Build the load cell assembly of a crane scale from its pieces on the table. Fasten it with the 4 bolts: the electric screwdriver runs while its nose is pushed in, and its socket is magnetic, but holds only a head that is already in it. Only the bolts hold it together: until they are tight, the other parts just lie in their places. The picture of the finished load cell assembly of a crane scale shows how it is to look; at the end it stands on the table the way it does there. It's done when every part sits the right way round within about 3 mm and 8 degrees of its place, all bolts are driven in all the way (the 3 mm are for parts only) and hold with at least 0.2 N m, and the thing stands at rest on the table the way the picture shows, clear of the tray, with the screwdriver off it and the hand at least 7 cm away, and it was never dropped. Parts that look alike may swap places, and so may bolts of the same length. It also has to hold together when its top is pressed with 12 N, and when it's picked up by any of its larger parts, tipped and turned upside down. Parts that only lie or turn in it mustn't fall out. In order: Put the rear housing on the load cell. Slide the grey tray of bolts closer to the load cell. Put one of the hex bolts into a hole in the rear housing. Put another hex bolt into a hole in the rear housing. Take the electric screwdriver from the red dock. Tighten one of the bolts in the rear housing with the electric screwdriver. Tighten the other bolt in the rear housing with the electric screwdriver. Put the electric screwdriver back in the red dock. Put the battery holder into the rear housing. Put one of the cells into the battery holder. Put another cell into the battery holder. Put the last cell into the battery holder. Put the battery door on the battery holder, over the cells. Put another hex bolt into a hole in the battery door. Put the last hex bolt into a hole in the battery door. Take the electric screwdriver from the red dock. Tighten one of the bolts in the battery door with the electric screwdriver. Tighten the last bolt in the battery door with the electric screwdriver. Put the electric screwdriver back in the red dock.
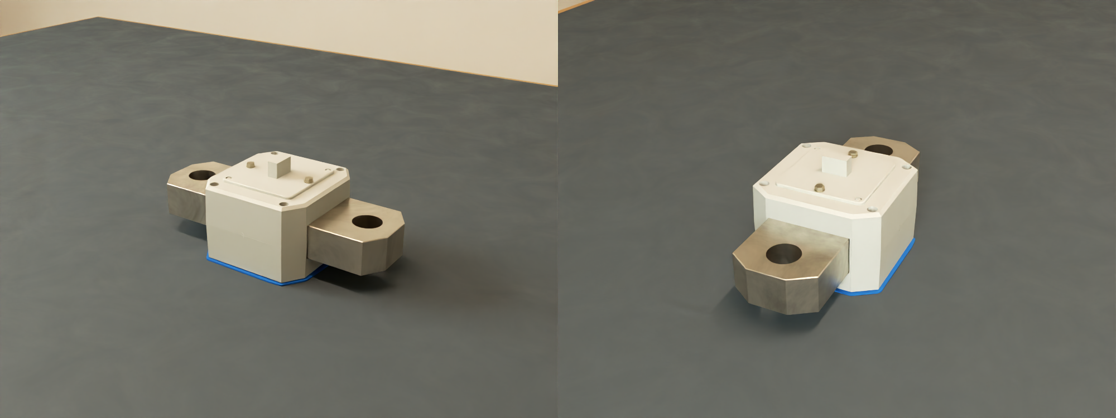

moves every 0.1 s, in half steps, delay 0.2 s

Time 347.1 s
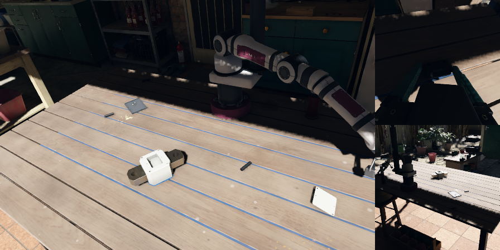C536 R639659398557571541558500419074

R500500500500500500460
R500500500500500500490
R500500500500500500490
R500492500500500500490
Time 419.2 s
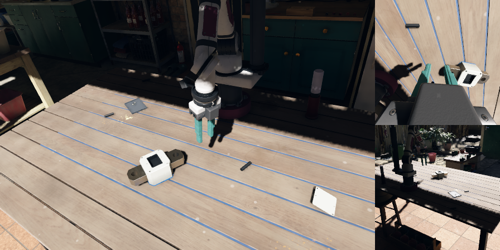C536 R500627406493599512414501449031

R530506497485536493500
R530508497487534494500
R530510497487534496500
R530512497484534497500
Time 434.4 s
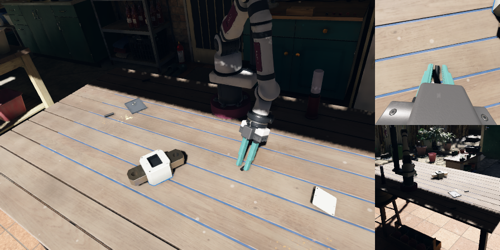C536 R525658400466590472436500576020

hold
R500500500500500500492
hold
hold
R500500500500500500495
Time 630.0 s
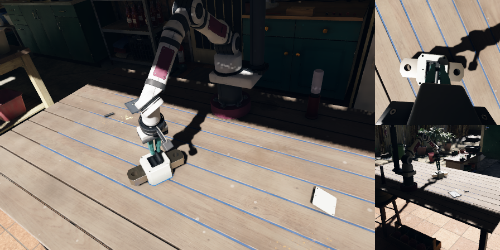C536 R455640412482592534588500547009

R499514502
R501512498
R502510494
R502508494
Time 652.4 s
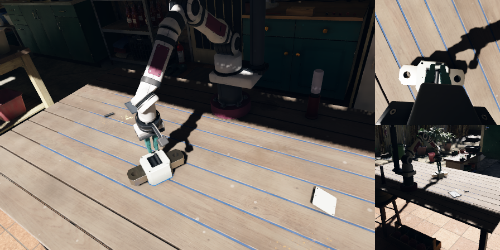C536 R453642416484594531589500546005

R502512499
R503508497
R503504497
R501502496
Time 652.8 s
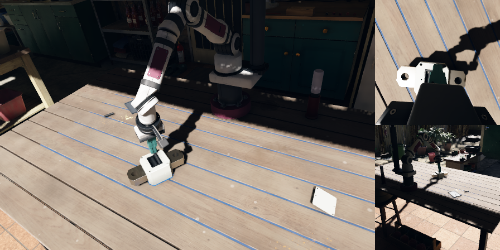C536 R453644416484594531589500546000

R501502496
R503502497
R503500497
hold
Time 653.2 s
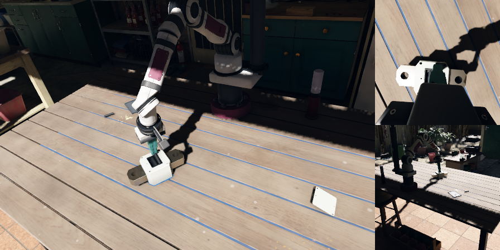C536 R454645415484594531589500546000

R501500496
R503500497
hold
hold
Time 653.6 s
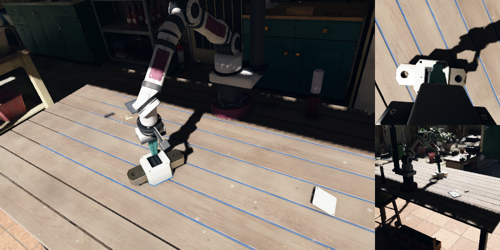C536 R454644414484594531589500547000

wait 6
R498496501500500500509
R497488503
R498478501500500500530
R498472499
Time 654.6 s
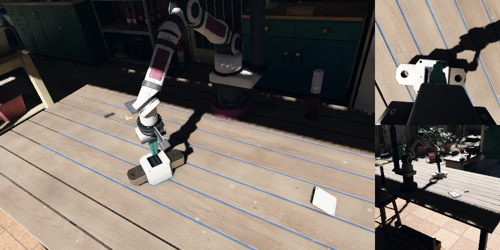C536 R454643415484594531589500546002

R499476498
hold
hold
R500500500
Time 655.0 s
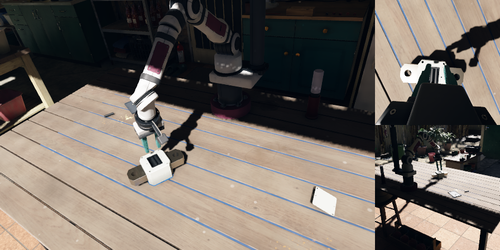C536 R454639414484594531589500546030

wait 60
R496500505498498499503
R484500520498490499500
R473498534496482499495
R469496541497478497500
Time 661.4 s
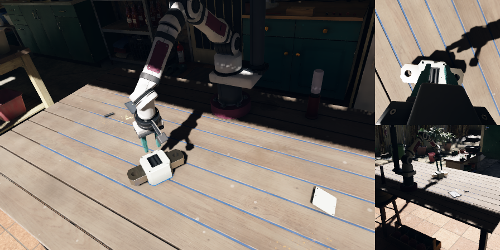C536 R452639416483594530587500549033

R465496546497474497492
R456496558497470497495
R449496566497466497497
R446498569499464498500
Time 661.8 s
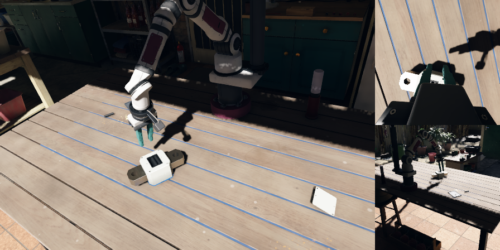C536 R445638426481595523576500565024

R448498570499464498497
R447498572500464500500
R447500572500464500497
R449502572500462500500
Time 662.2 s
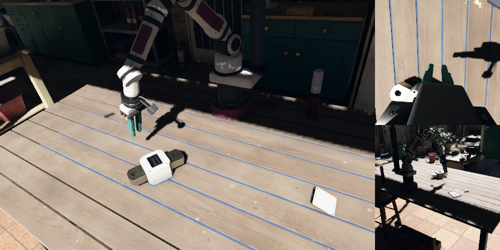C536 R434638440478596515557500582019

R450502577502462501500
R449502579503464503500
R447504580503464505495
R445508578503464505500
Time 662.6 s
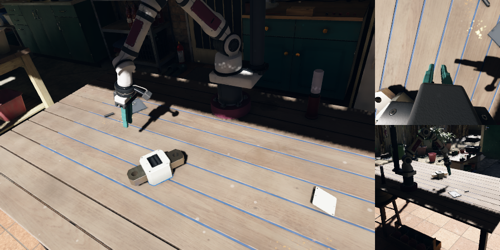C536 R424639456475596508533500594016

R445512578503466505500
R450512575502466507500
R455512572502468509500
R456510570502470509500
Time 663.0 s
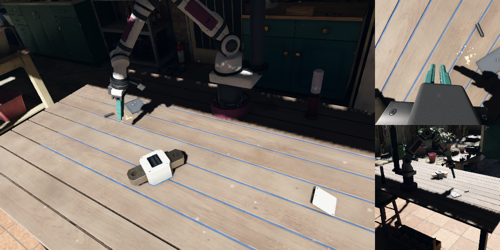C536 R413641472471596501508501600011

R457510566502474509497
R458508563502474509500
R461510559500476508496
R462510557500476508500
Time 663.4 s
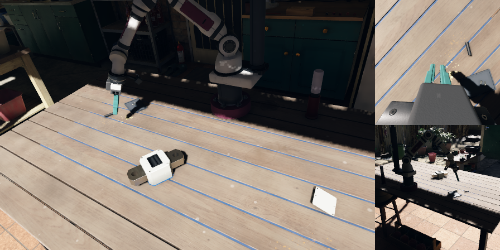C536 R404643486466594494487501599006

R462512557499476510500
R461514559499474510500
R459516559497474510497
R459522554497476510500
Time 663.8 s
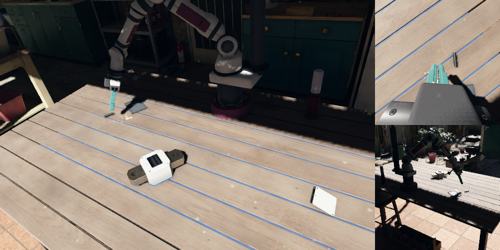C536 R397646498462591486469501595004

R460528544497480510500
R470528524498488508500
R481522507
hold
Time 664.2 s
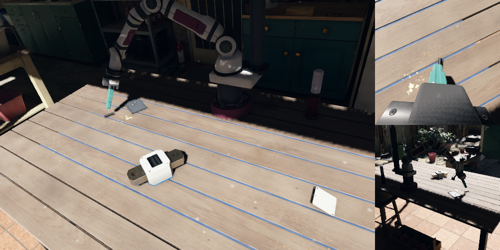C536 R389651507460589478455502589000

hold
R500500500
hold
hold
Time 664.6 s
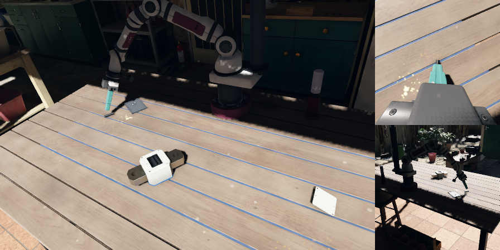C536 R388652507459588478455501589000

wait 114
R499502498501500496500
R497502497505500491500
R497504497506500487500
R497504497507500485500
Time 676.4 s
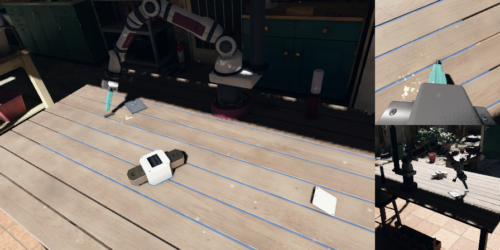C536 R388653507462590479455501589000

R497506497510500482500
R496508499511500478500
R496510499511500478500
R497514497510500480500
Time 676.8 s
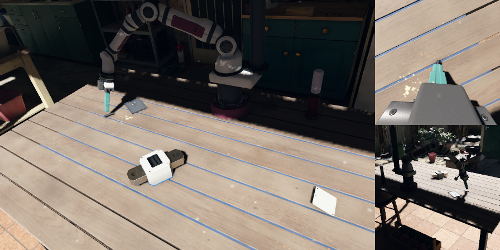C536 R387654506474595485455502589000

R498514499508500486500
R500514500507500492500
R501510498504500495500
hold
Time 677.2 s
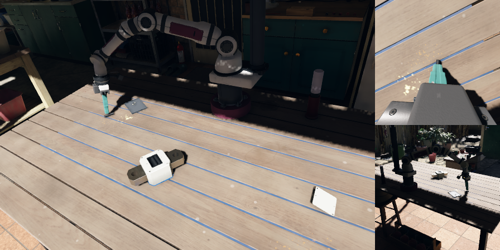C536 R387657506485598491456501590000

hold
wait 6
R500502500
R500504500
hold
